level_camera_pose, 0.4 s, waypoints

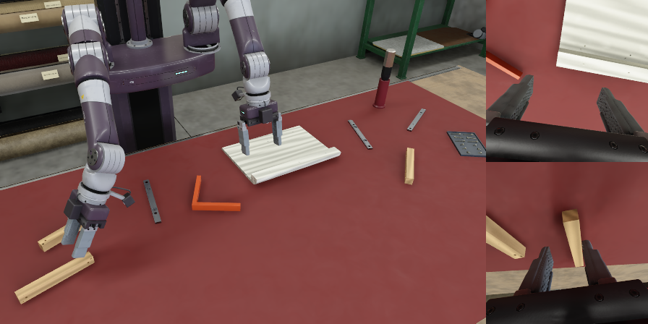R -379 725 682, -39 85 -35, 68 1 -73, 44. L 60 652 1000, 11 98 -19, 87 0 49, 94. Base. Camera 1543, 1 58 81, 100 -1 0
R405681421461585465568501427044 L515663500511598481587500549094 B500500500

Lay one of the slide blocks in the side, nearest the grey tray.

R406684416462585464569500428044 L515663500510598481588500548094 B500499500
